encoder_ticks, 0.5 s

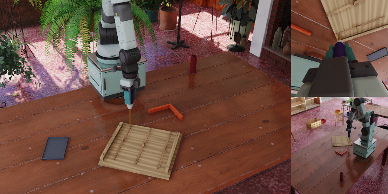R joints 17 25 9 139 -14 17 -31, 312 -79 174, 1 -1 -100, 60 -80 1, 35. Camera 1553 -698 1068, -73 42 -54, 48 88 2
2244,2330,2156,3626,1886,2242,1694,35

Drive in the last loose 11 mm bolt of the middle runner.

2210,2329,2174,3573,1912,2302,1727,25
